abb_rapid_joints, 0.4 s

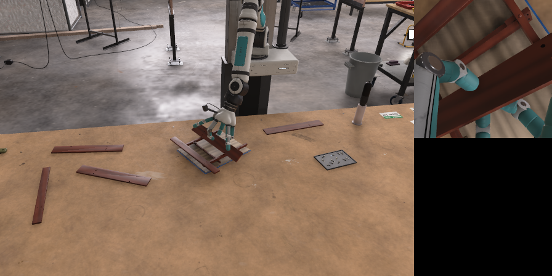R joints 23 38 111 -74 18 -75, 574 -299 49, 26 -43 -87, -44 74 -50, 28, tips 0 -22 133, 113 -37 129, 13 18 134, -13 18 133, -113 -37 129. Torso joints 635. Base. Camera 1744 -494 864, -82 11 -56, 14 99 0
MoveAbsJ [23.0,38.1,111.4,-74.0,18.1,-75.0], vmax, fine, tool0;
g_MoveTo 27.9;
Set_thumb [0.0,-21.5,132.8];
Set_index [112.6,-36.6,129.0];
Set_middle [12.8,17.6,133.6];
Set_ring [-13.5,18.2,133.0];
Set_little [-112.9,-36.8,129.1];
Set_torso [635.4];
Set_base [0.0,0.0,0.0];

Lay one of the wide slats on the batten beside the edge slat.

MoveAbsJ [22.8,37.6,111.9,-74.2,18.1,-74.6], vmax, fine, tool0;
g_MoveTo 12.3;
Set_thumb [0.0,-14.0,132.8];
Set_index [112.8,-37.0,128.9];
Set_middle [7.6,9.7,133.1];
Set_ring [-8.8,11.8,133.0];
Set_little [-112.9,-36.9,129.3];
